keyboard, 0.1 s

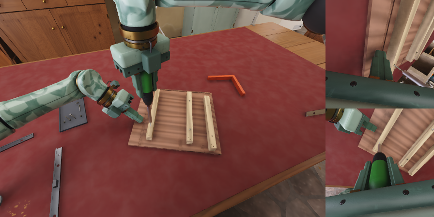R -42 245 270, 0 100 -1, 79 0 61, 30. L -87 426 307, 69 72 -12, 71 -70 -12, 0. Base. Head -8 50. Camera 1208, 0 77 64, 100 0 0

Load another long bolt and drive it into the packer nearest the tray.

R> f2 s1 x10
